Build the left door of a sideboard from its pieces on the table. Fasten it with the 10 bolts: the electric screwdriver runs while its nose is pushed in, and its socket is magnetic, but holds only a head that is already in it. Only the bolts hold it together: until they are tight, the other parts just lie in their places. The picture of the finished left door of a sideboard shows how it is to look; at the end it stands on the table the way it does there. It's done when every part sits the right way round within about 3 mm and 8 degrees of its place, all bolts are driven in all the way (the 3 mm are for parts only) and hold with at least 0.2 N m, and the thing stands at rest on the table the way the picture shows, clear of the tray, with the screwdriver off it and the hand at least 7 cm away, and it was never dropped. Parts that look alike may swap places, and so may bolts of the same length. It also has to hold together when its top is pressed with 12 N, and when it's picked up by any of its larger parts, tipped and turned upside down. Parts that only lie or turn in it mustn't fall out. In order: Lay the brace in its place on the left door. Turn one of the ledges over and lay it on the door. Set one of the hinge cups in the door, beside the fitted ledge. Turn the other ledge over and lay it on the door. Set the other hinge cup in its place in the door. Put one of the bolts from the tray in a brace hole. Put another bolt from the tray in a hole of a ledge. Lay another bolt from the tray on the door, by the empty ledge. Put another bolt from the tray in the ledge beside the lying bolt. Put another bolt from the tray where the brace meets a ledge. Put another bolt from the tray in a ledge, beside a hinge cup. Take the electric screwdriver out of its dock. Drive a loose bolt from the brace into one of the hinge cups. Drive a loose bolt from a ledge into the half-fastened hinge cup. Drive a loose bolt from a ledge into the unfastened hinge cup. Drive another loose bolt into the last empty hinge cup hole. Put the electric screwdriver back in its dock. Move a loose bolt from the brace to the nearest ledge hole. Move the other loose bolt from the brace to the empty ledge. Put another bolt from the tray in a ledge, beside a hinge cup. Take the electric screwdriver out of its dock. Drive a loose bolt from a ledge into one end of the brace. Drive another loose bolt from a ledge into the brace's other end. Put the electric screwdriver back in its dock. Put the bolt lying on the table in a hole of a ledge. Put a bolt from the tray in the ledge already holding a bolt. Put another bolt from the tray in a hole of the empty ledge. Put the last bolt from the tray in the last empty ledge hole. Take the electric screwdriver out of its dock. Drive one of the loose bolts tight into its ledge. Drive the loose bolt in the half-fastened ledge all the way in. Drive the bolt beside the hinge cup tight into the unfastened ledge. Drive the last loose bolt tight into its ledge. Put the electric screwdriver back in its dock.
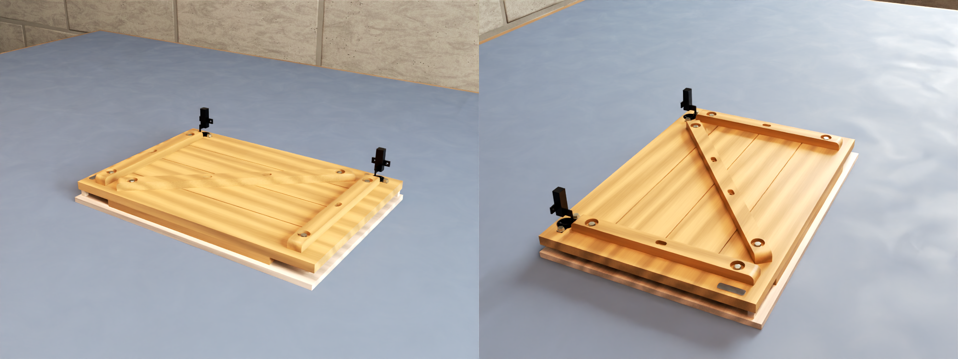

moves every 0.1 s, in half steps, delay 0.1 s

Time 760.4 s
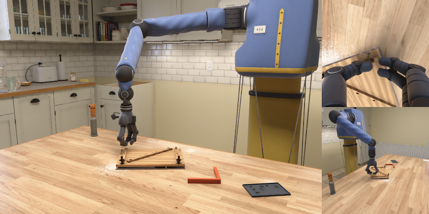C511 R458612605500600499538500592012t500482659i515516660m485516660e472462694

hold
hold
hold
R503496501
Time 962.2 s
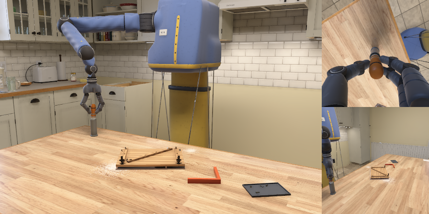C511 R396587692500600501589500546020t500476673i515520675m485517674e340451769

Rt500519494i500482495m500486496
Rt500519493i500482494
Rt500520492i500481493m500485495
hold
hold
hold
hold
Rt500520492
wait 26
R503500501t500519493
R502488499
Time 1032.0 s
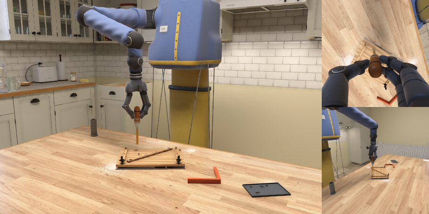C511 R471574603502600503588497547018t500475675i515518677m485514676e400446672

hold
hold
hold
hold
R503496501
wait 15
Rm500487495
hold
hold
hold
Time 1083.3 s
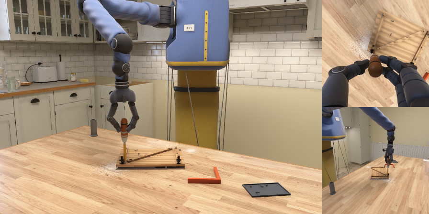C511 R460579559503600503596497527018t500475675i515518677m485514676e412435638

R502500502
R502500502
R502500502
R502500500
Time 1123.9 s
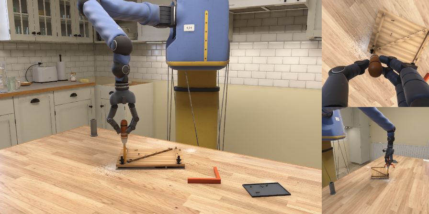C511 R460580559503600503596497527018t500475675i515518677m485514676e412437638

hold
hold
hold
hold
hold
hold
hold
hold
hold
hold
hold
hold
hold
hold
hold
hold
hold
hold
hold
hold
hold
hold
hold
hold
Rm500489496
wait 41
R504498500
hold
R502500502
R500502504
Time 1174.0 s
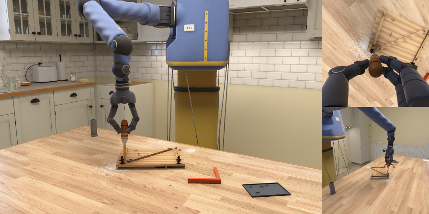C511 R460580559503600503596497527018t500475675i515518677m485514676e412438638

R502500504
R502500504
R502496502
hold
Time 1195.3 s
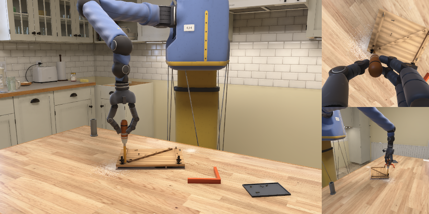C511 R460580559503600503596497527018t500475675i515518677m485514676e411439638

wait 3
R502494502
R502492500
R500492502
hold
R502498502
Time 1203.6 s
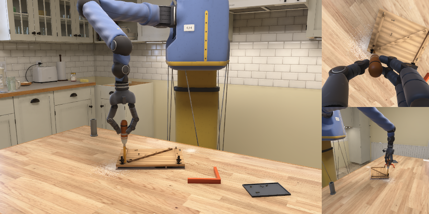C511 R460581559503600503596497527018t500475675i515518677m485514676e411439638

R504492500m500489495
R504496500
hold
R502498502
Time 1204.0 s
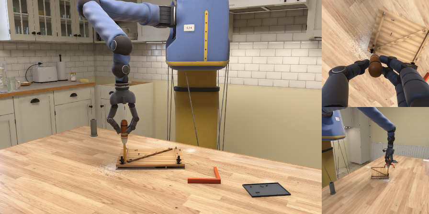C511 R460580559503600503596497527018t500475675i515518677m485514676e411439638

R502496502
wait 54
Rm500490496
hold
hold
hold
hold
hold
hold
hold
R502494502
R502492502
hold
R502496504
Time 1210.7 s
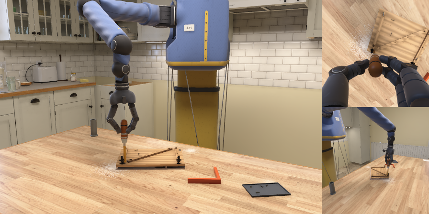C511 R460580559503600503596497527018t500475675i515518677m485514676e411439638

R502498504
R502500504
R502500504
R502494502
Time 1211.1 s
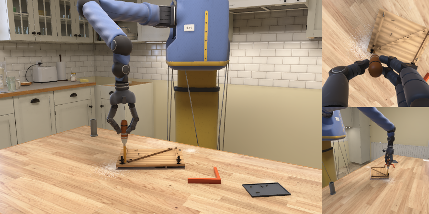C511 R460580559503600503596497527018t500475675i515518677m485514676e411439638

hold
hold
R502496502
hold
hold
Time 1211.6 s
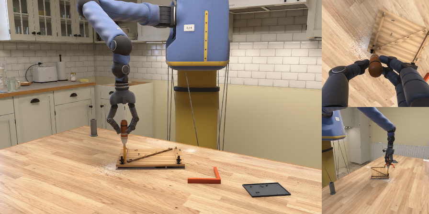C511 R460580559503600503596497527018t500475675i515518677m485514676e411439638

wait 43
Rt500521491
hold
hold
hold
hold
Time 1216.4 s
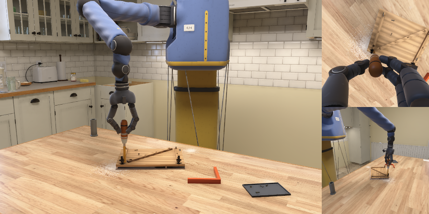C511 R460580559503600503596497527018t500475675i515518677m485514676e411439638

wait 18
R502496502
R502498502
R502500504
R502502504
R502502502i500480491
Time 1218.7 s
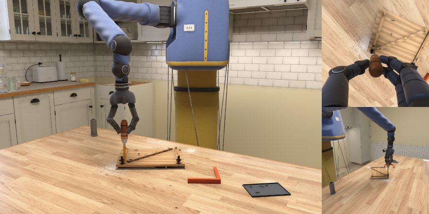C511 R460580559503600503596497527018t500476675i515518677m485514676e411439638

R502504500t500520492
hold
hold
R504502504
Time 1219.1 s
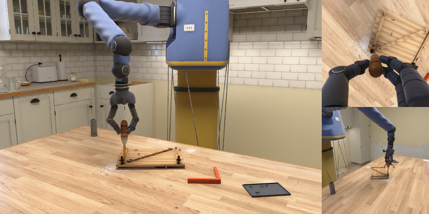C511 R460581559503600503596497527018t500476675i515518677m485514676e411439638

R504504504
hold
hold
R502504504
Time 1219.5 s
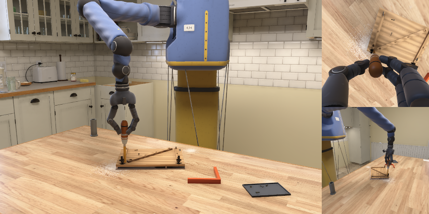C511 R460581559503600503596497527018t500476675i515518677m485514676e411440638

hold
hold
hold
hold
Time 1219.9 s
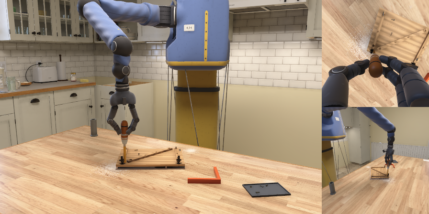C511 R460581559503600503596497527018t500476675i515518677m485514676e411440638

R500504504
hold
R502504504
hold
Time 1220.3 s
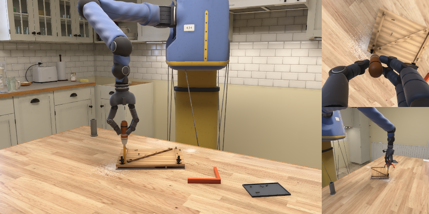C511 R460582559503600503596497527018t500476675i515518677m485514676e411440638

hold
R502504502
hold
Ri500480492
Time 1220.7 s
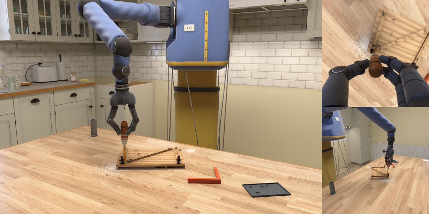C511 R460582559503600503596497527018t500476675i515518677m485514676e412440638

R502502506
hold
hold
hold
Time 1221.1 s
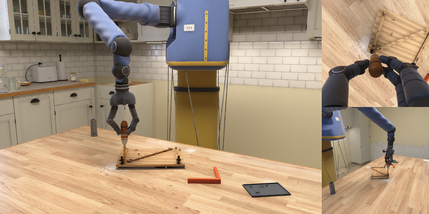C511 R460582559503600503596497527018t500476675i515518677m485514676e411440638

R500502504
hold
R502504504m500489496
hold
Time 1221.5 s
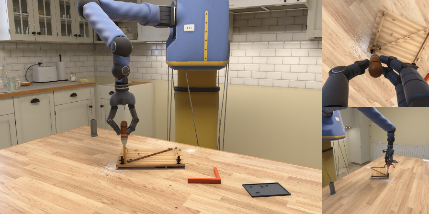C511 R460582559503600503596497527018t500476675i515518677m485514676e411440638

hold
R502502502
R502504502
hold
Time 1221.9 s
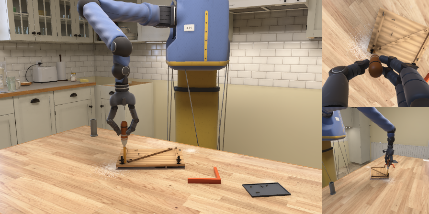C511 R460582559503600503596497527018t500476675i515518677m485514676e411440638

hold
hold
R502504504
hold
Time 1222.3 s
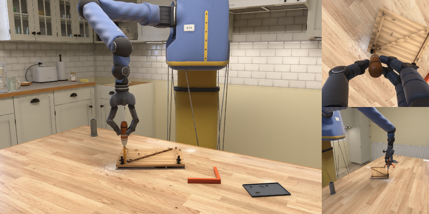C511 R460582559503600503596497527018t500476675i515518677m485514676e411440638

R502504504
hold
R502504504
hold
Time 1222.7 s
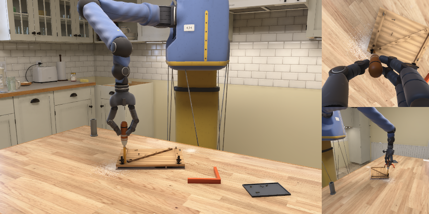C511 R460582559503600503596497527018t500476675i515518677m485514676e411440638

hold
hold
hold
hold
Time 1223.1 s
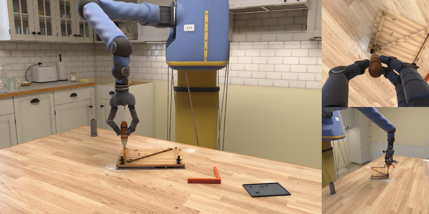C511 R460582559503600503596497527018t500476675i515518677m485514676e411440638

R504504504
hold
Rm500489495
hold
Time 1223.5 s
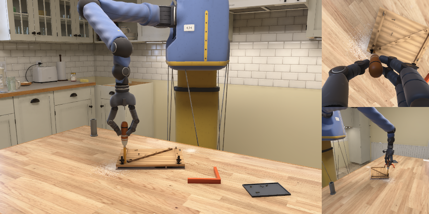C511 R460583559503600503596497527018t500476675i515518677m485514676e412441638

hold
hold
hold
hold
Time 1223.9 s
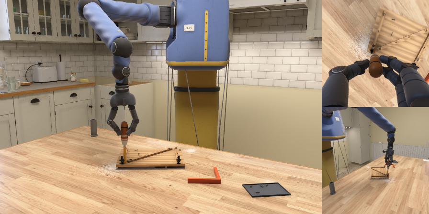C511 R460583559503600503596497527018t500476675i515518677m485514676e412441638

hold
hold
hold
hold
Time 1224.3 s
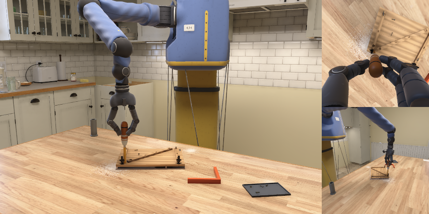C511 R460583559502600503596497527018t500476675i515518677m485514676e412441638

hold
hold
hold
hold
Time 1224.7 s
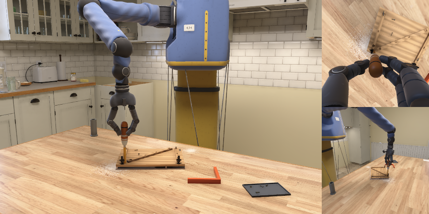C511 R460583559502600503596497527018t500476675i515518677m485514676e412441638

hold
hold
hold
hold
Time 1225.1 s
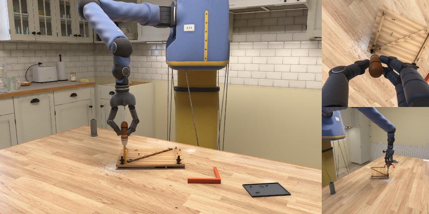C511 R460583559502600503596497527018t500476675i515518677m485514676e412441638

hold
hold
hold
hold
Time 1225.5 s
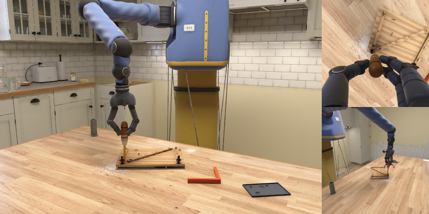C511 R460583559502600503596497527018t500476675i515518677m485514676e412441638

hold
hold
hold
hold
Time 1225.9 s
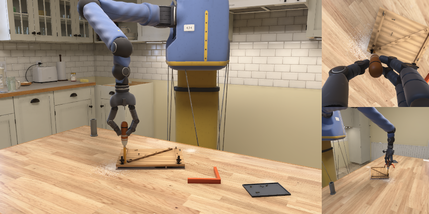C511 R460583559502600503596497527018t500476675i515518677m485514676e412441638

hold
hold
hold
hold
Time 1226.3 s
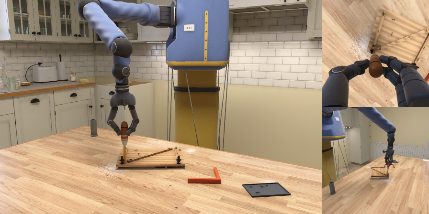C511 R460583559502600503596497527018t500476675i515518677m485514676e412441638

hold
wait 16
R502502504500498500500
R502500502500490500500
R502498502500484500500
